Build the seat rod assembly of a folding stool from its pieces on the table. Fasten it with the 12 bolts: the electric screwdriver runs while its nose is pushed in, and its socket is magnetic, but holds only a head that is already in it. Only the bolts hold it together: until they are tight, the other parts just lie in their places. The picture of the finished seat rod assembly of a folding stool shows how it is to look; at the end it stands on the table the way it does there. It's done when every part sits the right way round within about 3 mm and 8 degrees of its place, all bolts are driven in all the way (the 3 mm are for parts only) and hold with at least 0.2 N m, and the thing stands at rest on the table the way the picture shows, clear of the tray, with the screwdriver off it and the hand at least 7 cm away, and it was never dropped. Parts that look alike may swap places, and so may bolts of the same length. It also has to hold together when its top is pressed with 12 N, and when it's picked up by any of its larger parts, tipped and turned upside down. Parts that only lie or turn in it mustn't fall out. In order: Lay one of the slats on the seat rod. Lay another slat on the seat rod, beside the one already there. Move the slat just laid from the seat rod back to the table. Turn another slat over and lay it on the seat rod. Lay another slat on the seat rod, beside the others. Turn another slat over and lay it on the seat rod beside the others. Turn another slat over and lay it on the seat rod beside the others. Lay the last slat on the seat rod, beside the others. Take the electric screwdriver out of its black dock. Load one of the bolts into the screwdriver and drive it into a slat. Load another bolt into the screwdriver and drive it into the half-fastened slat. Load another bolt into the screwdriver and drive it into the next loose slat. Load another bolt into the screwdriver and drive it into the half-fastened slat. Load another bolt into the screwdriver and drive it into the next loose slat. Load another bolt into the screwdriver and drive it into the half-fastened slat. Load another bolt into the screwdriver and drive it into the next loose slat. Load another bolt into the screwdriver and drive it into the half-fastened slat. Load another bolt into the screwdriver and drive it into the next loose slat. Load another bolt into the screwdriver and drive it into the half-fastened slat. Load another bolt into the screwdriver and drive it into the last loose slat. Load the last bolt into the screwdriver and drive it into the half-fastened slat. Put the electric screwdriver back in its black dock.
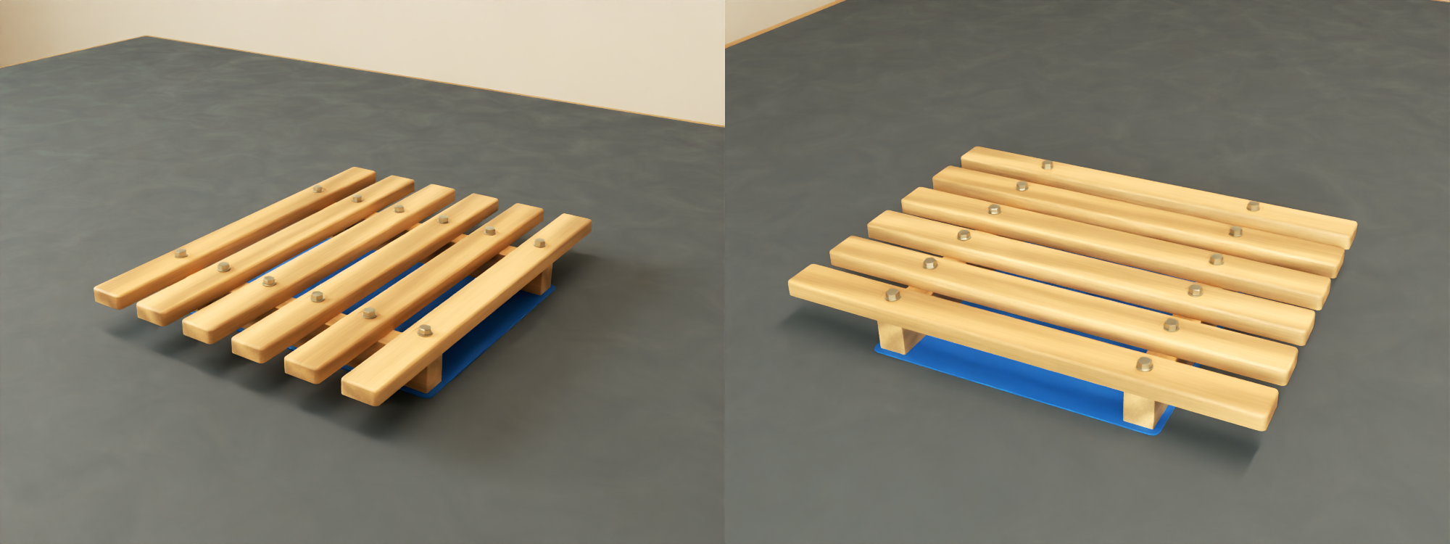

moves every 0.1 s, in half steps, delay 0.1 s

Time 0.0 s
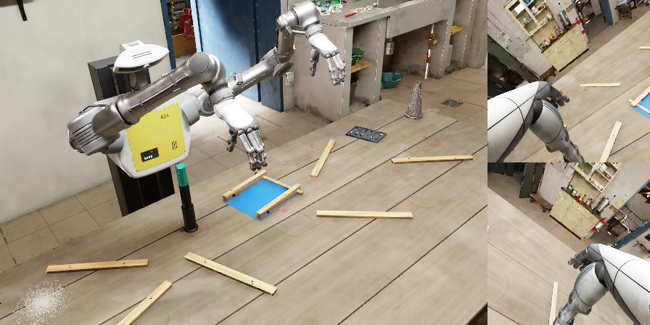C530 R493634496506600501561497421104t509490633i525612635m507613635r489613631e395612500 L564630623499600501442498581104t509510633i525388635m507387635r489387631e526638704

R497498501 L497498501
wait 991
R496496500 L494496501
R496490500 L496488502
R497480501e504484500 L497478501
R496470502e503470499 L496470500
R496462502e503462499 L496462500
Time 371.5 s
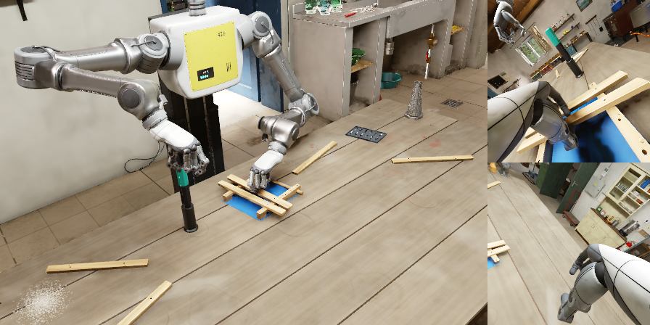C530 R455641490505600504589497454026t515522622i517580624m507547580r490543572e352579539 L500709562485597482564523573008t517466622i519433624m507451568r488453560e550680673

Lt500491498
Lt500491498
Lt500491498
Lt500491498
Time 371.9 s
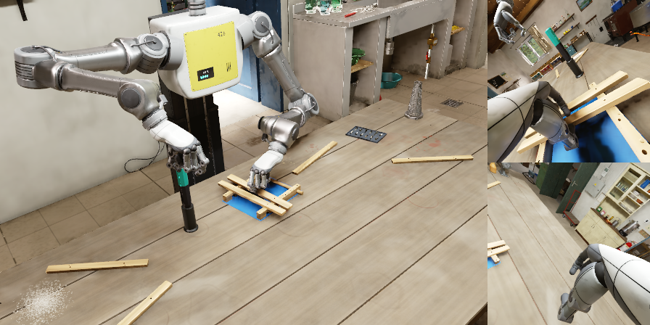C530 R455641490505600504589497454026t515522622i517580624m507547580r490543572e352579539 L500709562485597482564523573008t517466622i519432624m507451568r488453560e550680673

Lt500491498
Lt500491497
Lt500491497
Lt500491497
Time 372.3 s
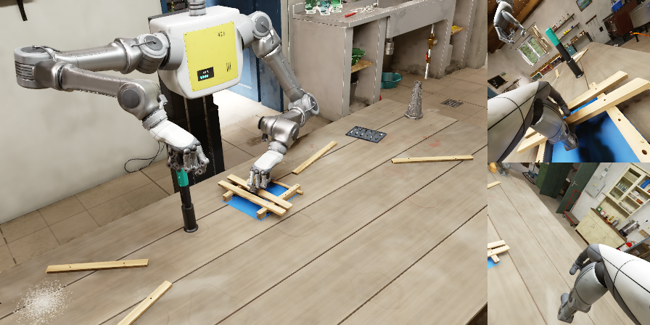C530 R455641490505600504589497454026t515522622i517580624m507547580r490543572e352579539 L500709562485597482564523573008t517466622i519433624m507451568r488453560e550680673

Lt500491498
Lt500491498
Lt500491498
Lt500491497
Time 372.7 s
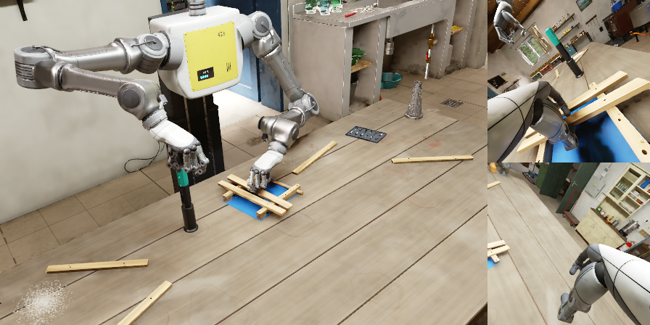C530 R455641490505600504589497454026t515522622i517580624m507547580r490543572e352579539 L500709562485597482564523573008t517466622i519433624m507451568r488453560e550680673

Lt500491497
Lt500491497
Lt500491498
Lt500491498
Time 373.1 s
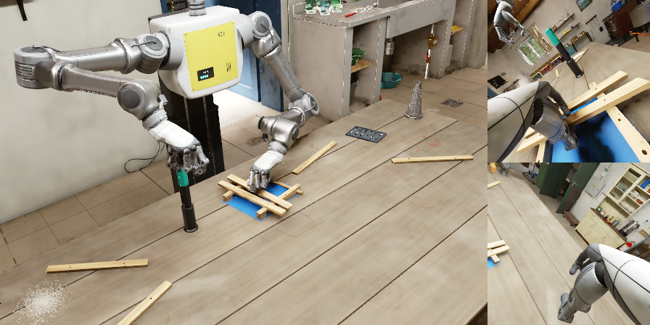C530 R455641490505600504589497454026t515522622i517580624m507547580r490543572e352579539 L500709562485597482564523573008t517466621i519433624m507451568r488453560e550680673

Lt501491498
Lt501491498
Lt501491498
Lt501491497
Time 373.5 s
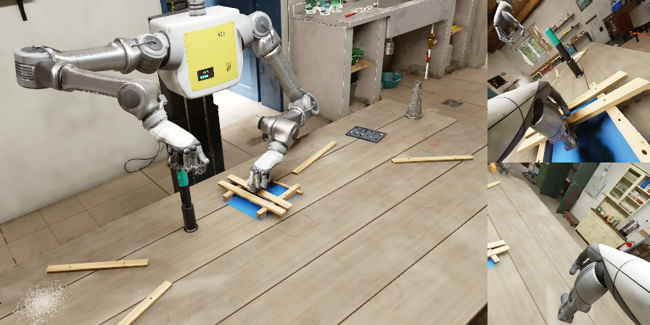C530 R455641490505600504589497454026t515522622i517580624m507547580r490543572e352579539 L500709562485597482564523573008t517466622i519433624m507451568r488453560e550680673

Lt501491497
Lt501491497
Lt501491498
Lt501491498
